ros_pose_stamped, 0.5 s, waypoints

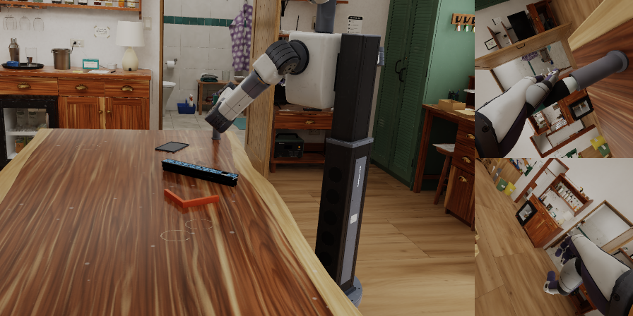R 558 -382 267, 46 -15 -88, 89 3 46, 21, tips 17 22 106, 17 72 107, 6 43 74, -10 40 66, -21 39 60. L 673 -12 156, 88 26 -39, -24 96 10, 0, tips 64 -96 80, 23 -81 105, 5 -84 111, -13 -79 105, -32 -69 91. Base. Camera -1004 1627 574, 64 -72 -28, -73 -68 5
right_pose: {position: {x: 0.5582, y: -0.3823, z: 0.2672}, orientation: {x: 0.686, y: 0.684, z: 0.115, w: 0.221}}
right_gripper: {position: 0.0213}
right_thumb: {thumb_x: 0.0166, thumb_y: 0.0215, thumb_z: 0.1064}
right_index: {index_x: 0.0166, index_y: 0.0722, index_z: 0.1074}
right_middle: {middle_x: 0.0058, middle_y: 0.0434, middle_z: 0.0738}
right_ring: {ring_x: -0.0100, ring_y: 0.0402, ring_z: 0.0660}
right_little: {little_x: -0.0209, little_y: 0.0389, little_z: 0.0597}
left_pose: {position: {x: 0.6735, y: -0.0121, z: 0.1561}, orientation: {x: -0.073, y: 0.830, z: 0.110, w: 0.542}}
left_gripper: {position: 0.0000}
left_thumb: {thumb_x: 0.0640, thumb_y: -0.0957, thumb_z: 0.0800}
left_index: {index_x: 0.0233, index_y: -0.0807, index_z: 0.1047}
left_middle: {middle_x: 0.0047, middle_y: -0.0838, middle_z: 0.1112}
left_ring: {ring_x: -0.0131, ring_y: -0.0786, ring_z: 0.1054}
left_little: {little_x: -0.0318, little_y: -0.0689, little_z: 0.0911}
base: {forward: 0.0000, left: 0.0000, turn_left: 0.000}

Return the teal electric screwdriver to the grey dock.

right_pose: {position: {x: 0.5583, y: -0.3822, z: 0.2672}, orientation: {x: 0.686, y: 0.684, z: 0.115, w: 0.221}}
right_gripper: {position: 0.0217}
right_thumb: {thumb_x: 0.0170, thumb_y: 0.0221, thumb_z: 0.1067}
right_index: {index_x: 0.0168, index_y: 0.0721, index_z: 0.1073}
right_middle: {middle_x: 0.0058, middle_y: 0.0434, middle_z: 0.0739}
right_ring: {ring_x: -0.0100, ring_y: 0.0403, ring_z: 0.0659}
right_little: {little_x: -0.0207, little_y: 0.0388, little_z: 0.0596}
left_pose: {position: {x: 0.6638, y: -0.0083, z: 0.1607}, orientation: {x: -0.073, y: 0.830, z: 0.110, w: 0.542}}
left_thumb: {thumb_x: 0.0633, thumb_y: -0.0961, thumb_z: 0.0798}
left_index: {index_x: 0.0234, index_y: -0.0813, index_z: 0.1046}
left_middle: {middle_x: 0.0047, middle_y: -0.0843, middle_z: 0.1113}
left_ring: {ring_x: -0.0133, ring_y: -0.0780, ring_z: 0.1059}
left_little: {little_x: -0.0316, little_y: -0.0696, little_z: 0.0911}
base: {forward: 0.0001, left: -0.0001, turn_left: 0.000}
